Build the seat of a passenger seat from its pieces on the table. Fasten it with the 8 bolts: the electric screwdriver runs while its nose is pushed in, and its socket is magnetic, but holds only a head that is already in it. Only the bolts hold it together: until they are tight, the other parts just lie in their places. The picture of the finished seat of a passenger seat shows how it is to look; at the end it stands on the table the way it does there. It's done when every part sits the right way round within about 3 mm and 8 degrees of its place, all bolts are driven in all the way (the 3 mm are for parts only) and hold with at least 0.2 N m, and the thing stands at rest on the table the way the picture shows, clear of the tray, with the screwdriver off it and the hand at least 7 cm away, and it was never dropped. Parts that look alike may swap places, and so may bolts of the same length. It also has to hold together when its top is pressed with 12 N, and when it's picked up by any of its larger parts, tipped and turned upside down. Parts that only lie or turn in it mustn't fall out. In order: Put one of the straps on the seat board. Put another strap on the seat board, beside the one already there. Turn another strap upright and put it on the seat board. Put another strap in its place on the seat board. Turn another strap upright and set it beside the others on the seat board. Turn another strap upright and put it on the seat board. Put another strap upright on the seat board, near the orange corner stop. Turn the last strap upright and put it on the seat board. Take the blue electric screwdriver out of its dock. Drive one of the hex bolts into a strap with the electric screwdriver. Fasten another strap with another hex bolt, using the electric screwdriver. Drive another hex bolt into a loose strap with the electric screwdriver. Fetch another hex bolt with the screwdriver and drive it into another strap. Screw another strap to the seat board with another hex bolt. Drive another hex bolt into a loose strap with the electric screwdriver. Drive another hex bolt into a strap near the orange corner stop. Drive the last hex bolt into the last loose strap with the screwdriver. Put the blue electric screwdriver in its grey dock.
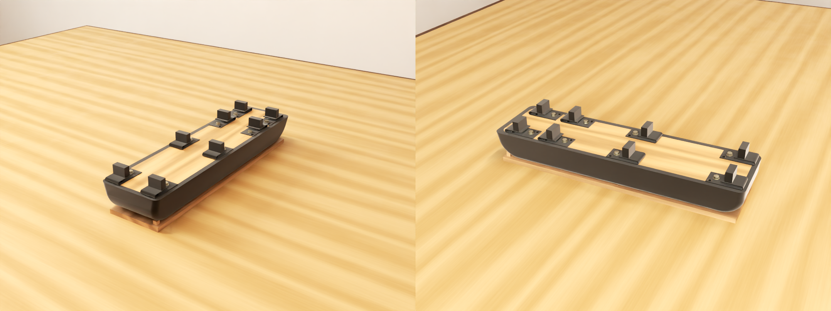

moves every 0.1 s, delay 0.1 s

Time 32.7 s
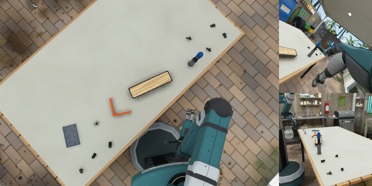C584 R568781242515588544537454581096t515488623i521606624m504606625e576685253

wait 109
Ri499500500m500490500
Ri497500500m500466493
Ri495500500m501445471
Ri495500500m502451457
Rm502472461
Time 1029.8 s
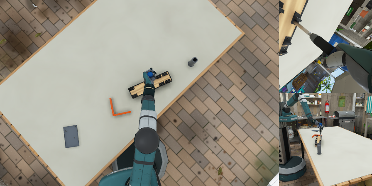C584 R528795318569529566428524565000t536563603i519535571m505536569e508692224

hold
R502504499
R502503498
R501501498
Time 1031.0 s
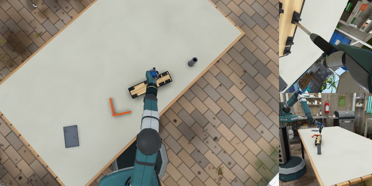C584 R534795318570538560430520569000t536563603i520535571m506536569e510691223

R517509503492508511500
R517510503493508511500
R515510503493508510500
R511505502494506508500
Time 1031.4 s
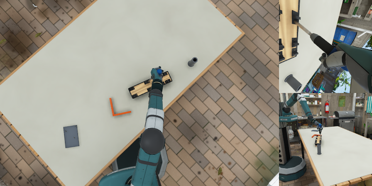C584 R541800319570554547436516575000t536563603i520535571m506536569e514692224

R505499501497503505500
R499490500500500501500
R495482499502498498500
R494482500502497497500
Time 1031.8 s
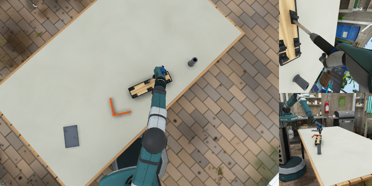C584 R545800319568561540440516578000t536563603i520535571m506536569e515692223

R495486500502498498500
R497492500
hold
hold
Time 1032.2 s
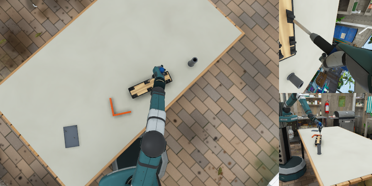C584 R543794319569558544438516577000t536563603i520535571m506536569e514689221

hold
hold
hold
hold
hold
hold
hold
hold
hold
hold
hold
hold
Rm500509485
hold
hold
hold
hold
hold
Ri501510487
hold
hold
hold
hold
hold
Rm501509485
hold
hold
hold
hold
hold
hold
hold
hold
hold
hold
hold
hold
hold
hold
hold
Ri502510487
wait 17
Rm500509486
hold
hold
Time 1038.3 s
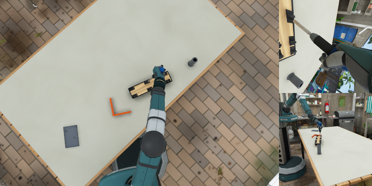C584 R543794319569558544438516577000t536563603i520535571m506536569e514689221

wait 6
Rm501509485
hold
hold
hold
hold
hold
R498499500
R495496498500499500500m500509485
R490493496500498500500
R481490492500497500500
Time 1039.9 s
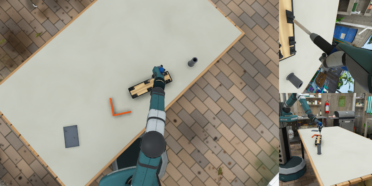C584 R542794319569557545438516576000t536563603i520535571m505536569e514688221

R472487489500495499500
R463489483501493499500
R457491479501492499500
R453495477501491499500
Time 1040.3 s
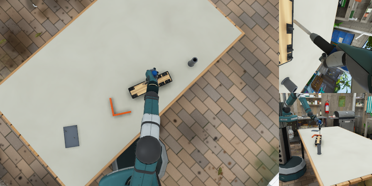C584 R529789313566555551432516571000t536563603i520535571m505536569e509682217

R451498476502490498500
R451500476502490498500
R452501477501490499500i501511487
R453501478501489499500
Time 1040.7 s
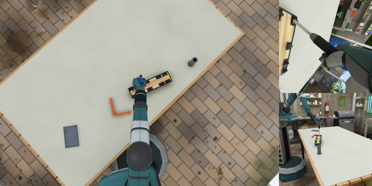C584 R509788303560551562423517561000t536563603i520535571m505536569e501677212

R452503478501489498500
R452503478502488498500
R452502478502488499500
R452501477501488499500
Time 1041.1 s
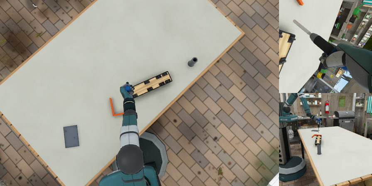C584 R489789294551547572414518549000t536563602i519535571m505536569e493675210

R451501476501488499500
R451500477502487499500i502510487m501509484
R451500478502487499500
R452500477502487499500
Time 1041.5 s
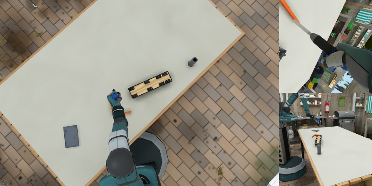C584 R469790285538543582408519533000t536563602i520535571m505536569e485674207

R452501477502487500500
R451502476502487500500
R450502476502487499500
R450501476502487499500
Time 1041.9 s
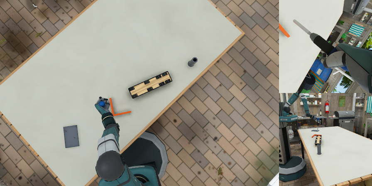C584 R449790276524539589403520517000t536563602i520535571m506536569e476675205

R452501476502487500500
R452502477502487500500
R452502477502487499500
R452501477503487500500
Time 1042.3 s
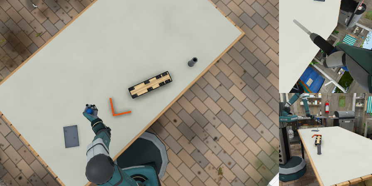C584 R429791266507535593402521500000t536563602i520535571m506536569e466676202

R452501476503487500500
R452501476502488500500
R451502476502488500500
R451504476502488500500
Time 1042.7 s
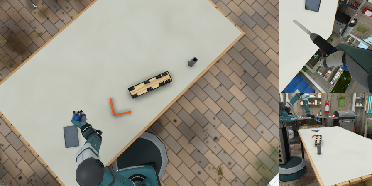C584 R409791257491531595404522484000t536563602i520535571m506536569e457679198

R453505477502489500500
R459509479502490500500
R466513481501492501500
R476513486501494501500
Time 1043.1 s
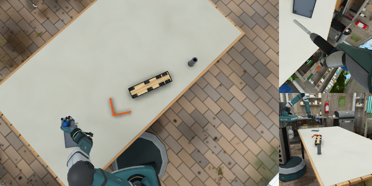C584 R390794249477527594407523471000t536563602i520535571m506536569e448684194

R485509491
R492504494
R496500497499499500500
hold
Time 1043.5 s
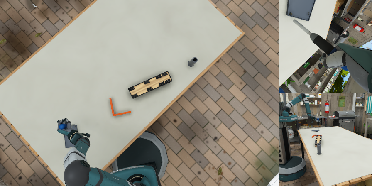C584 R385798246473526593408523467000t536563602i520535571m506536569e443689194

hold
R500500499499500499500
hold
hold
hold
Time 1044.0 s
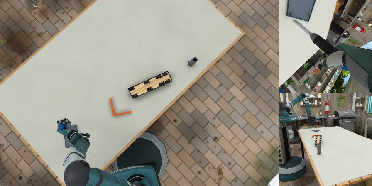C584 R384798246473526593408523467000t536563602i520535571m506536569e443688193

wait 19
Ri501510486m500509484
hold
hold
hold
hold
hold
hold
hold
hold
hold
Ri502510487
hold
hold
hold
hold
R501501497
R501503495500499500500m501509484
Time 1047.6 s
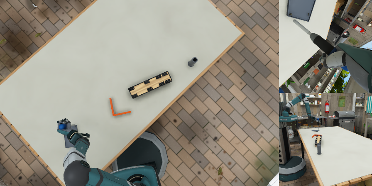C584 R384798246473526593408523467000t536563602i520535571m505536569e443688193

R501506493
R501510492499499499500
R501510493499499499500
R500507496
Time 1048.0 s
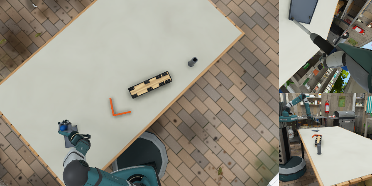C584 R385801243472526592409524466000t536563603i520535571m506536569e442690194

R499504499
R498502499
R497502499500499500500
R496501500m501509485
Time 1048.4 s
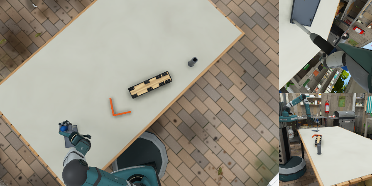C584 R384803242472527592409524465000t536563603i520535571m506536569e440692194

R496501501
R496501502
R496501502
R497500502
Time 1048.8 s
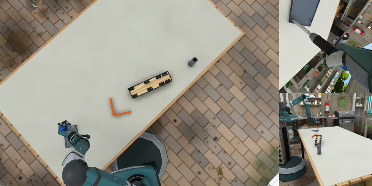C584 R383803242471527592410525465000t536563603i520535571m506536569e440692194

R499499502
R500498502
R500495503m500509485
R499492505
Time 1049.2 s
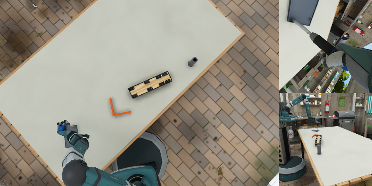C584 R382803243471527592410524465000t536563603i520535571m506536569e440692193

R499491507500501501500
R499493507i501511487
R500496504
R500498502500500500500
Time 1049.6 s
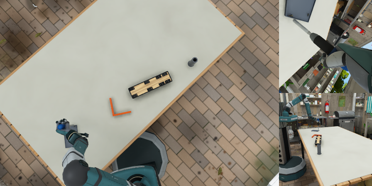C584 R381800246472526592409524466000t536563603i520535571m505536569e441691194

R500498500
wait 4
Rm501509485
hold
hold
hold
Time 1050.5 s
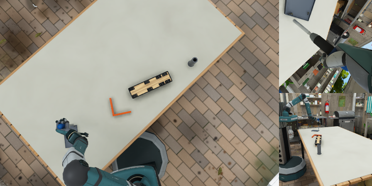C584 R381799246472526593409524466000t536563603i520535571m506536569e442690194

hold
Ri502511487
hold
hold
hold
hold
hold
hold
hold
hold
hold
hold
Rm500509485
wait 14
Rm501509485
hold
hold
R499500498499499498500
R497500495499498496500
R493499490500496492500
R490499486501493489500
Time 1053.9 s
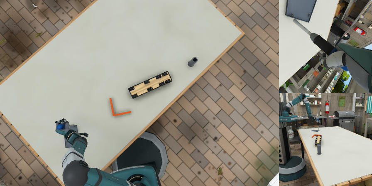C584 R380800245472527592411528464000t536563603i520535571m506536569e442690193

R488500484501492487500
R486501482500491485500
R484500481500490484500
R484501481501489484500
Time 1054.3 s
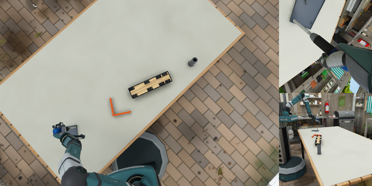C584 R375800238466531589423546455000t536563603i520535571m506536569e442686188

R485503481501489485500
R486507481500489485500
R486509481500489485500
R485511480501488486500
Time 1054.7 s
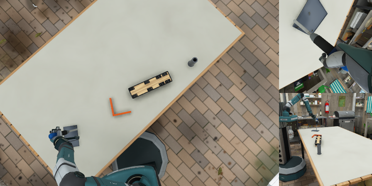C584 R369803231459537584444562445000t536563603i520535571m506536569e441685184

R486511480501488486500
R486511481500488486500
R486511481500488486500
R486512481500487486500
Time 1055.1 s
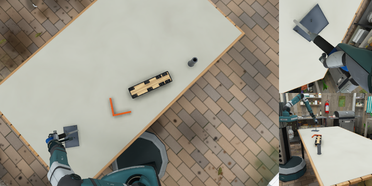C584 R362808223453544577468572439000t536563603i520535571m506536569e437687181

R486513481500487486500
R486515481500487486500m500509486
R486517482500487487500
R486520482500486487500
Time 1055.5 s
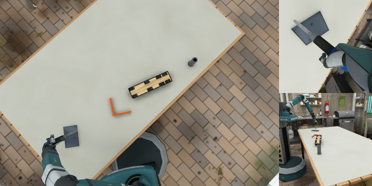C584 R356815215449553568495577436000t536563603i520535571m505536569e432692179

R486522482499486487500i502510487
R486522482499487487500m500509485
R487521483499488488500
R489518486499489490500
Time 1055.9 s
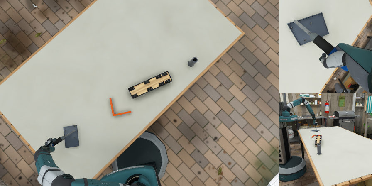C584 R350825207447563557522575438000t536563603i520535571m505536569e426702176

R492513489499491493500
R495508493499495495500
R498503497
R500500499500499499500
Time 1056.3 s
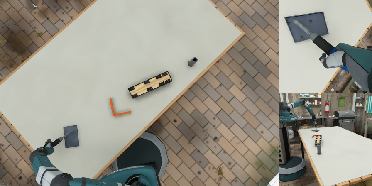C584 R347831203448568551536572441000t536563603i520535571m505536569e422711175

Ri501510487m501509485
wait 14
Ri502510486
hold
hold
hold
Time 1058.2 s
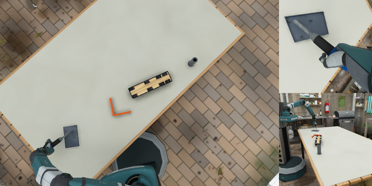C584 R347831203447568551536572441000t536563603i520535571m505536569e421711175

Rm500509484
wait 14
Rm501509484
hold
hold
hold
R500500503500500499500
R499501509500501498500
R498503513
R498506514500501498500
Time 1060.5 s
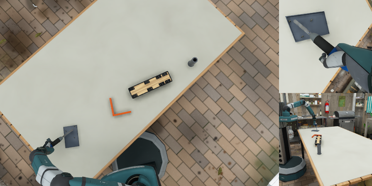C584 R346831205448568551537572441000t536563603i520535571m506536569e421712176

R499508511499501498500
R500507506500501498500
R501504504500502499500
R502501504500503499500i501510486
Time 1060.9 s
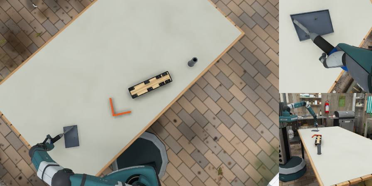C584 R346834209450570552537571440000t536563603i520535571m506536569e420717178

R501500505500503499500
R501500505500503499500
R501500505500503499500
R500500506499503499500
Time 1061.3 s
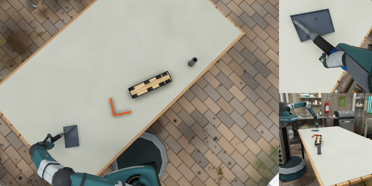C584 R346835211453570553535570438000t536563603i519535571m506536569e420719179

R500501505499502498500m500509485
R500503504499502497500
R499505503498501496500
R499506503498501494500
